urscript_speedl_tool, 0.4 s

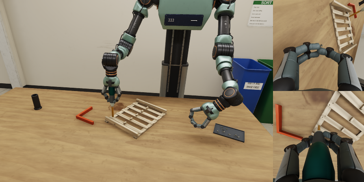R -136 474 878, -3 100 -1, 100 3 -9, 21, tips 0 -20 145, 12 19 146, -12 17 146. L 290 533 747, -70 71 10, -45 -54 71, 0, tips 0 5 128, 12 -5 129, -12 -5 129. Base. Camera 605, 0 43 90, 100 -1 0

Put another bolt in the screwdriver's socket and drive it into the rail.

speedl(in_tool([-0.002, -0.005, -0.016, -0.04, 0.01, -0.01]), a=5) # right
rq_move(242) # right
set_thumb([0.000, 0.000, 0.000]) # right
set_index([0.000, 0.000, 0.000]) # right
set_middle([0.000, 0.000, 0.000]) # right
speedl(in_tool([0.000, 0.000, 0.000, 0.00, 0.00, 0.00]), a=5) # left
rq_move(254) # left
set_thumb([0.000, 0.000, 0.000]) # left
set_index([0.000, 0.000, 0.000]) # left
set_middle([0.000, 0.000, 0.000]) # left
set_base([0.000, 0.000, 0.000])
